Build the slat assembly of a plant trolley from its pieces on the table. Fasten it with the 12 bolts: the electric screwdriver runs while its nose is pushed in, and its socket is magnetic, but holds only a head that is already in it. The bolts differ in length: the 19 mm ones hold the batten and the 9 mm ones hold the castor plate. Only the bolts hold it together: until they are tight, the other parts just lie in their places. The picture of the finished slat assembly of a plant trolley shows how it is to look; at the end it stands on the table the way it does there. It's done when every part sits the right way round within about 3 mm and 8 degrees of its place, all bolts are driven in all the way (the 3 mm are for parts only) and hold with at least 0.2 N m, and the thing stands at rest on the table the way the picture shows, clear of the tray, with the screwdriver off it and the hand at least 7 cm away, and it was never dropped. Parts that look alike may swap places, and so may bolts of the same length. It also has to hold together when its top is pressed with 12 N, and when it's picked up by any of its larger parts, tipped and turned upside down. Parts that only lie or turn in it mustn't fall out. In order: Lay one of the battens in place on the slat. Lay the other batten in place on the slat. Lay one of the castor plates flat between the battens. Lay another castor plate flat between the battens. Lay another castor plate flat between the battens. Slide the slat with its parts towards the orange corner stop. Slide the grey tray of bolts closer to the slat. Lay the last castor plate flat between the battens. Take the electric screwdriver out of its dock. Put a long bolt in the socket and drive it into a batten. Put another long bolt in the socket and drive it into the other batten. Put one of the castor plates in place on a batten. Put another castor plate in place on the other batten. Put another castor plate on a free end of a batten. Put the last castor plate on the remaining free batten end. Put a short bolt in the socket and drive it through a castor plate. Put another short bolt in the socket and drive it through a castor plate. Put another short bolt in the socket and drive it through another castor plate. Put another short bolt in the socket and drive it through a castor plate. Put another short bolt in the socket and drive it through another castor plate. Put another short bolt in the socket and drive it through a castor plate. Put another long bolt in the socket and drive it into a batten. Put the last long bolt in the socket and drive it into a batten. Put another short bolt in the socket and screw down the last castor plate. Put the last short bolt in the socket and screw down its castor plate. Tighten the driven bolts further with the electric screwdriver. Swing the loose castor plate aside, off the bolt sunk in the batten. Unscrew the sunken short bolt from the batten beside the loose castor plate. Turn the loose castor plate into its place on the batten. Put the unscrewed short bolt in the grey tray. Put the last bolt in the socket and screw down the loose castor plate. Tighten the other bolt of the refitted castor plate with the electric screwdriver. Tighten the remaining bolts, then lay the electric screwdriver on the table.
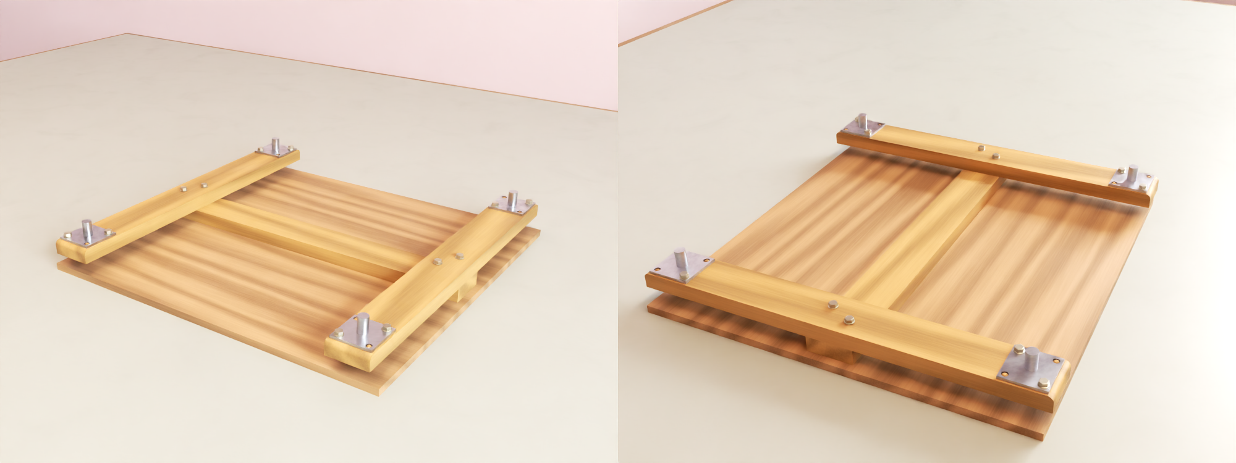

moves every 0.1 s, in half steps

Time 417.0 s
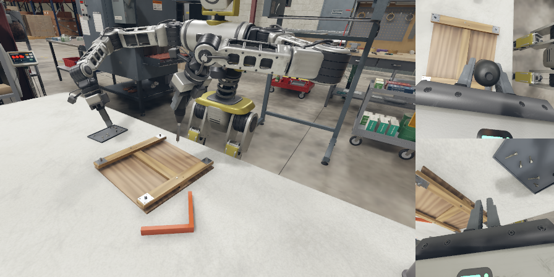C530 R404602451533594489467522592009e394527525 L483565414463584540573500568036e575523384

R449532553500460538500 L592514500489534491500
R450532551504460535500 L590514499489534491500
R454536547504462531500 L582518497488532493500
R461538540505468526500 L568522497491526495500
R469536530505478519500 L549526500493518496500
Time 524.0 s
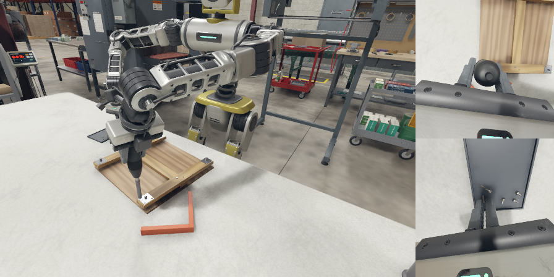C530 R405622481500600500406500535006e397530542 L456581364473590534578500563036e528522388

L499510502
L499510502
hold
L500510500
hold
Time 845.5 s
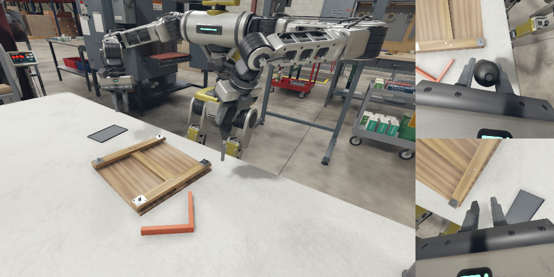C530 R424584446507597479401505491024e396530527 L516566390478591536585500552035e596510392

R593502445479492496500 L522468438500464500500
R593502445477492495500 L522468438500464500500
R590502445477490495500 L522466438500462500500
R588504449477490495500e514532447 L523468436498462499500
R590508452479492496500 L524474435498462499500e511496509
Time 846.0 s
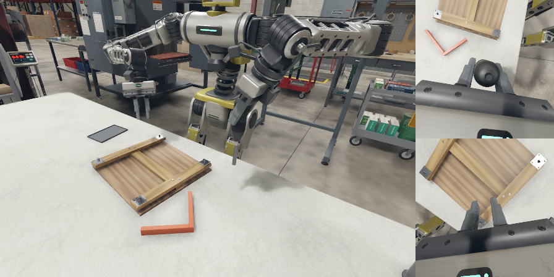C530 R448586431513591460402506482024e399539513 L522558374468591526563500578035e601509396

R590512452478492498500 L524478435500464500500
R592516451476492497500 L526480436500464500500
R588522449478492498500 L527484437500462500500
R587520446478492498500 L526482436500462500500
R587518446478492498500 L525482433500462500500
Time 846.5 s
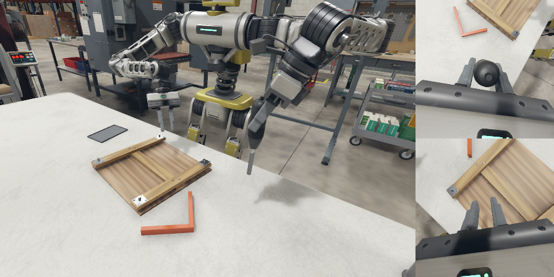C530 R472590417518581444404503474024e409551499 L529553356461591515533499594035e603509397

R587520450478492498500 L525482433498462499500
R587520450477492500500 L523484439497464501500
R586522452477494500500e559540461 L522484445499468502500
R584522451477494500500 L518488455500474500500
R584522451477494500500 L512492470500482500500e495492497
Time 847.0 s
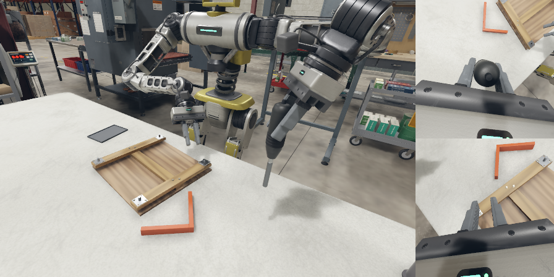C530 R495595404522568430406497467024e425562488 L534550342458591502505500600035e602508397

R583524453478494501500 L506494483500490500500
R576524457481496500500
R560528467486496500500
R537534478490498501500
R518540490493498500500
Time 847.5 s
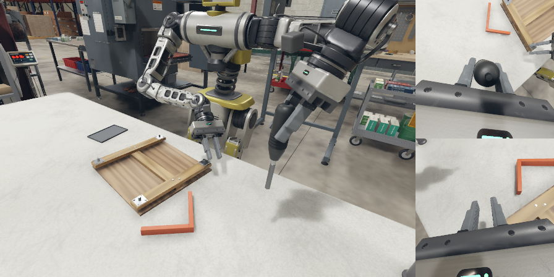C530 R511602395525558422407493465024e441569483 L535549340458591501502499600035e602507396

R506544499
R501542503500500500500e507510507
R497538501
R496530500
R497520501
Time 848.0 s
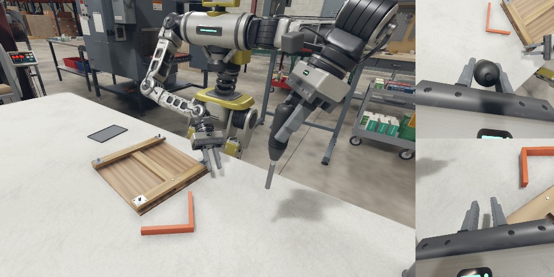C530 R511612395525557422407492464024e444572485 L535549340458591501502499600035e602508396

R498510499
R500504500
hold
hold
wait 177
R500492500
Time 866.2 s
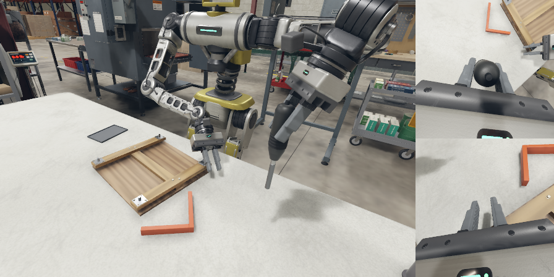C530 R511613395525557422407492464024e445572485 L535549340458591501502499600035e602508396

R500484500
R501470498
R501456498500500500505
R499446502503498502500
R497442508509498505500e478470470
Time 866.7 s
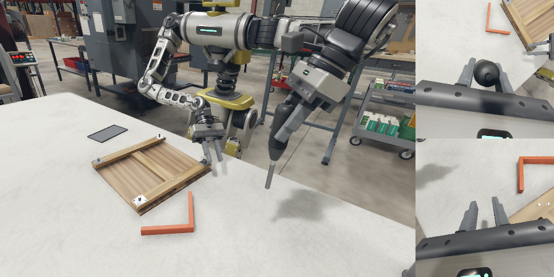C530 R511603395525558423407492464029e442570483 L535549340458591501502499600035e602508396

R494442510516496512500
R492444514521494515506
R488442516526490519500
R487442518530488521505
R488444519532488520500
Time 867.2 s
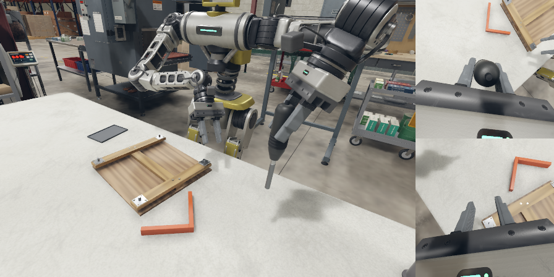C530 R509589398520575437411487456040e437557471 L535549340458591501502499600035e602507396

R490450520532488520500
R487468520532488520500
R487490518533488518500
R485516517533486516500
R485538517533486516505
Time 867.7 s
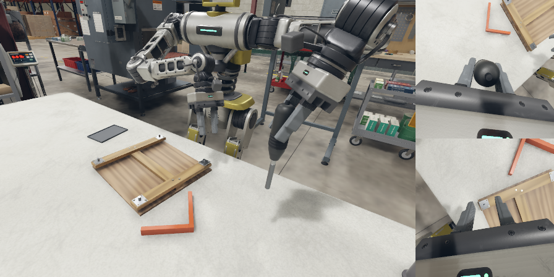C530 R505585404511594467420489440040e440547462 L535549340458591501502499600035e602507396

R486552519533486516500
R487556520533486516500
R488554519529486513497
R489552517527488510500
R491552511521492508500
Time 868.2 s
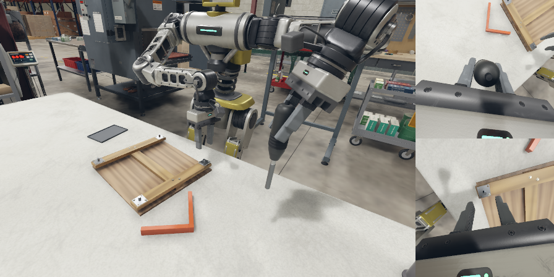C530 R502598408503600493429497430042e446547459 L535549340458591501502499600035e602507396

R493550507515494507500
R497542505508496503500
R500534504
R499526502
R499516502
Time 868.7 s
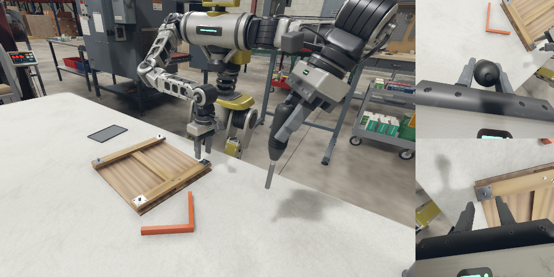C530 R501608409500600500431500428042e450549460 L535549340458591501502499600035e602507396

hold
hold
R498500499
hold
R500500500
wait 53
R500502500
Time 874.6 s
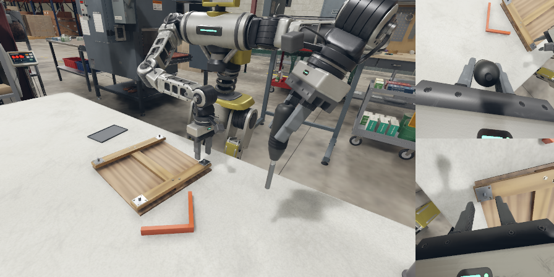C530 R501609409500600500431500428042e450550460 L535549340458591501502499600035e602507396

R500508500500502500503
R500514500
R501518498500504500496
R501516498
R500514500500502500500
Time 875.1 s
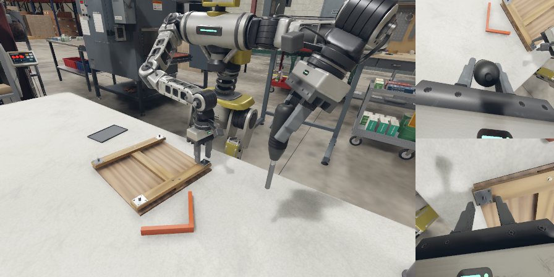C530 R501612409500600500429500429041e451551461 L535549340458591501502499600035e602507396

R500510500500502500500
R500508500
R500506500
R499506502
R499504502
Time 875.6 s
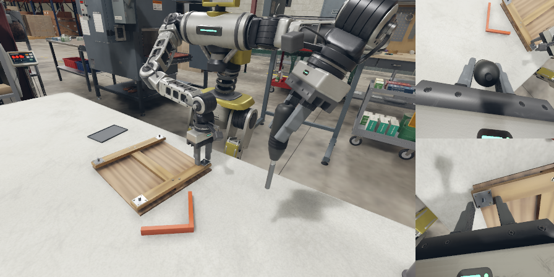C530 R501615409500600500428500430041e452552461 L535549340458591501502499600035e602507396

R500504500
R500502500500500500460
hold
hold
hold
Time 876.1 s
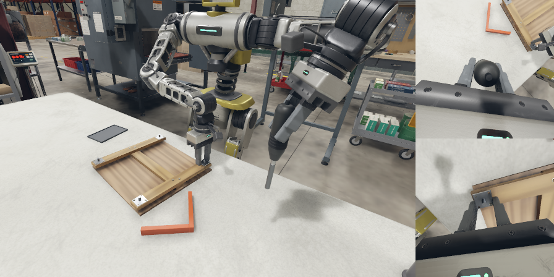C530 R501615409500600500428500430031e452552461 L535549340458591501502499600035e602508396

hold
hold
hold
hold
hold
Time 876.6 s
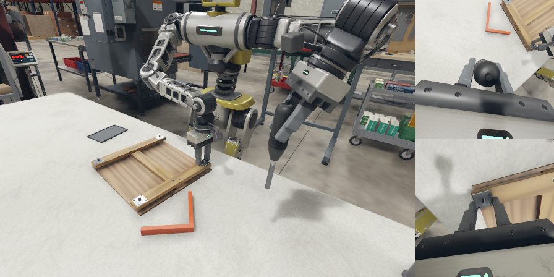C530 R501615409500600500428500430031e452552461 L535549340458591501502499600035e602507396

hold
hold
hold
hold
R500500500500496500500
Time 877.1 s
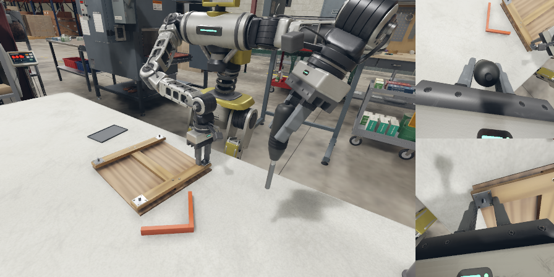C530 R501615409500600500429500430031e452552461 L535549340458591501502499600035e602507396

R500498500500490500500
R499498502500482500500
R499498502500474500500e494490494
R499500502500470500500
R499500502500470500500
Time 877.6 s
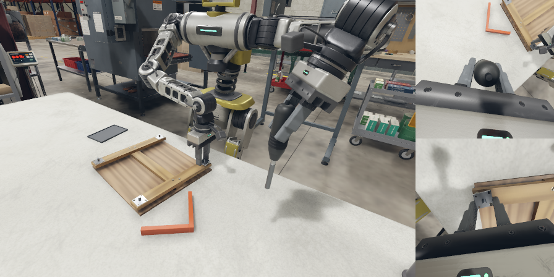C530 R501615409500600500442500419031e451551460 L535549340458591501502499600035e602508396

R499500502498470499500
R499500502500468500500
R499498502500472500500
R499498502503476499500
R499498502503484499500
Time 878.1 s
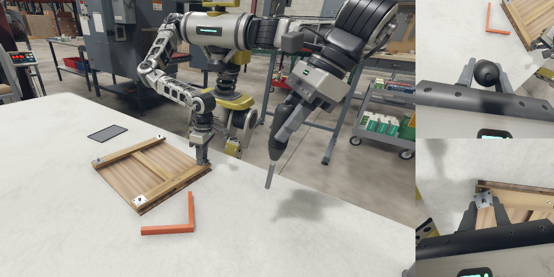C530 R500615410500600500461500408031e450550460 L535549340458591501502499600035e602508396

hold
hold
hold
hold
hold
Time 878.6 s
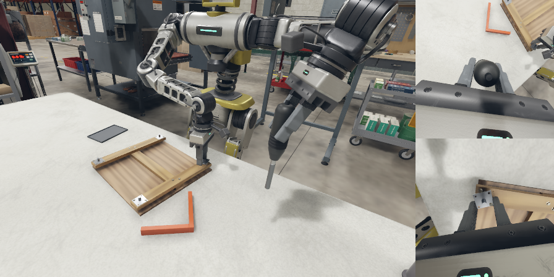C530 R500615410500600500463500407031e450550460 L535549340458591501502499600035e602508396

hold
hold
hold
hold
hold
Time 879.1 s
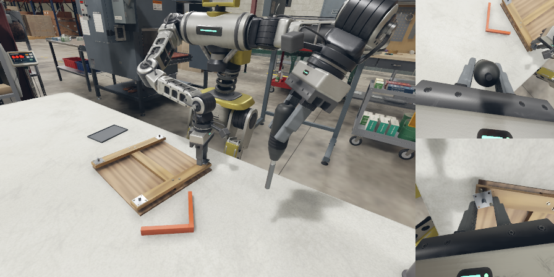C530 R500615410500600500463500407031e450550460 L535549340458591501502499600035e602508396

hold
hold
hold
hold
hold
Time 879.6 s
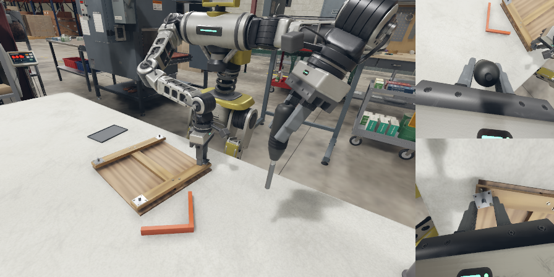C530 R500615410500600500463500407031e450550460 L535549340458591501502499600035e602508396

hold
hold
hold
hold
hold
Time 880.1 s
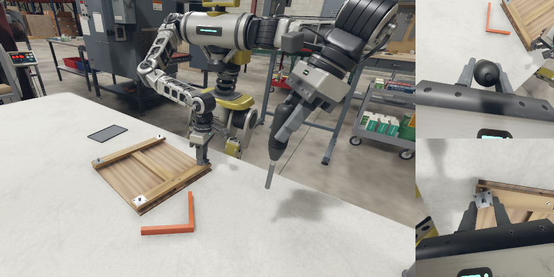C530 R500615410500600500463500407031e450550460 L535549340458591501502499600035e602508396

hold
hold
hold
hold
hold
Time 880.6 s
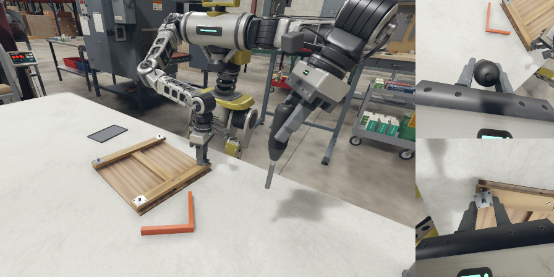C530 R500615410500600500463500407031e450550460 L535549340458591501502499600035e602508396

hold
hold
hold
hold
hold
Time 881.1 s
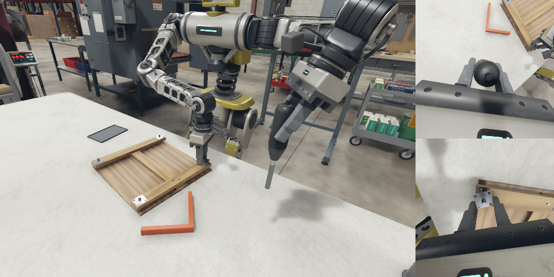C530 R500615410500600500463500407031e450550460 L535549340458591501502499600035e602508396

hold
hold
hold
hold
hold
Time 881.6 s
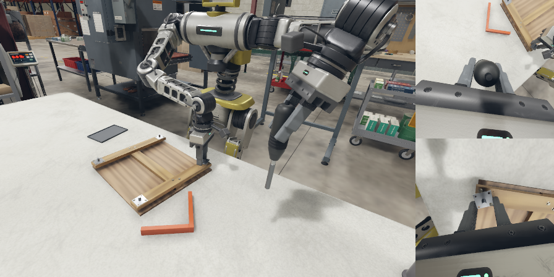C530 R500615410500600500463500407031e450550460 L535549340458591501502499600035e602508396

hold
hold
hold
hold
hold
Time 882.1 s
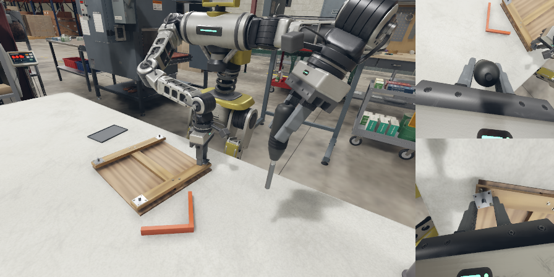C530 R500615410500600500463500407031e450550460 L535549340458591501502499600035e602508396

hold
hold
hold
hold
hold
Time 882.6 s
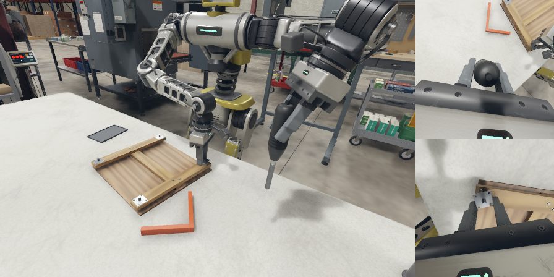C530 R500615410500600500463500407031e450550460 L535549340458591501502499600035e602508396

hold
hold
hold
hold
hold
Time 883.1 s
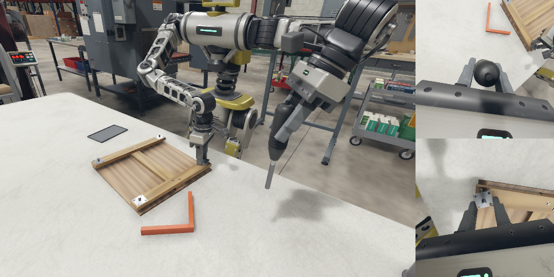C530 R500615410500600500463500407031e450550460 L535549340458591501502499600035e602508396

hold
hold
hold
hold
hold
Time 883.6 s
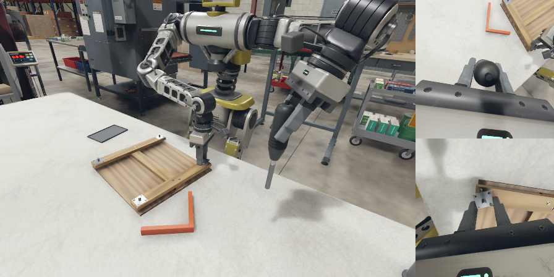C530 R500615410500600500463500407031e450550460 L535549340458591501502499600035e602508396

hold
hold
hold
hold
hold
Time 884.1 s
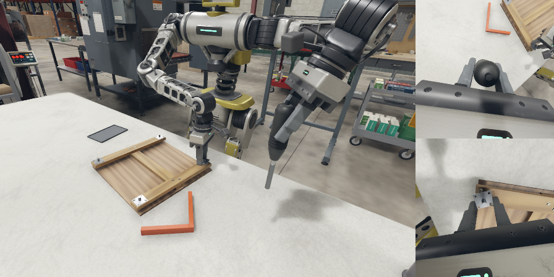C530 R500615410500600500463500407031e450550460 L535549340458591501502499600035e602508396

hold
hold
hold
hold
R500498500500498500500
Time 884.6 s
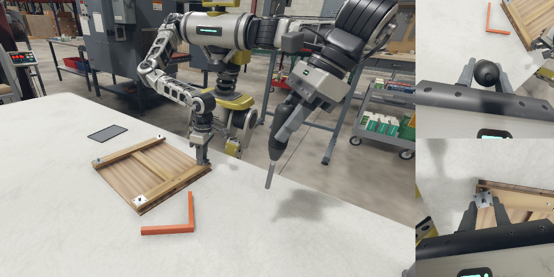C530 R500615410500600500463500407031e450550460 L535549340458591501502499600035e602508396

R499498502500490500500
R499498502500480500500
R499498502500472500500
R499498502500466500500
R498498503500462500500
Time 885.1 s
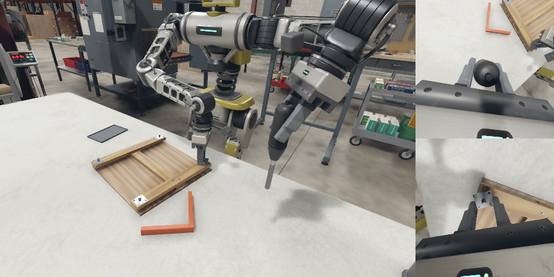C530 R500615410500600500485500401031e449549460 L535549340458591501502499600035e602508396

R496498502500462500500
R496498502501462498500
R496498502500462500500
R496498502500464500500
R497498501500464500500
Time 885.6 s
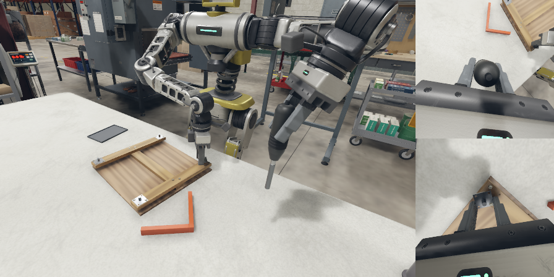C530 R499615411500600500519500402031e447547459 L535549340458591501502499600035e602508396

R497498501500462500500
R497498501500462500500e494486494
R496498502500462500500
R496498502500462500500
R496498500500464500500
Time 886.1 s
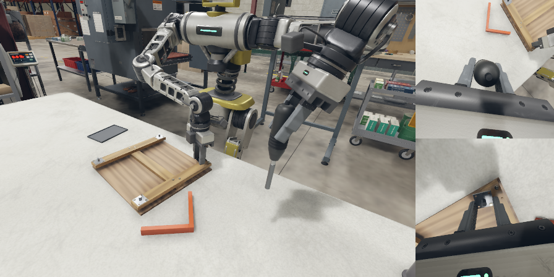C530 R498615411500600500549500413031e446545458 L535550340458591501502499600035e602508396

R497498498500464500500
R497500498500462500500
R497500498500462500500
R495500497498464499500
R495500497500464500500
